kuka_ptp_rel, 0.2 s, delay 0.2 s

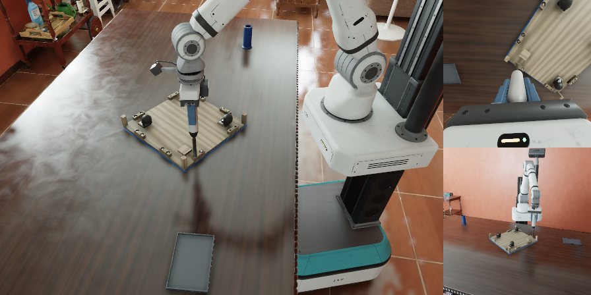R joints -7 24 107 0 49 18, 559 58 177, 1 0 -100, -19 -98 0, 30. Torso joints 455. Base. Camera 612 829 776, -13 -72 -68, -99 17 0

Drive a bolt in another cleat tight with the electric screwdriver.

PTP_REL {A1 0.00, A2 0.06, A3 0.01, A4 0.00, A5 -0.06, A6 0.00}
GRIP(0.0)
